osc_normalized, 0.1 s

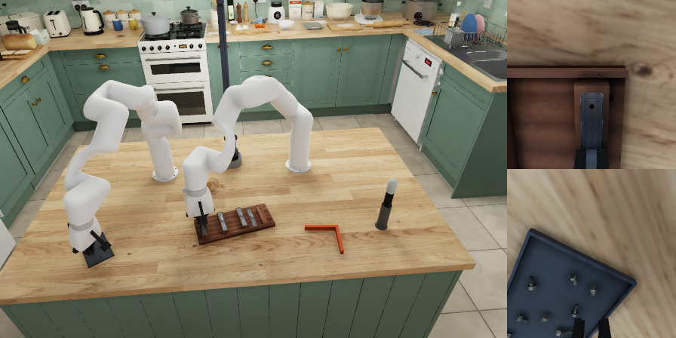R 563 -532 61, -10 -20 -98, 88 -48 1, 9. L 461 -123 66, 0 -1 -100, 23 -97 0, 7. Camera 1444 44 1028, -80 4 -60, 7 100 -3

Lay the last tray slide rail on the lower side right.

[0.003, -0.002, -0.034, 0.001, 0.005, 0.007, 0.78, 0.000, 0.000, 0.000, 0.000, 0.000, 0.000, 1.00]
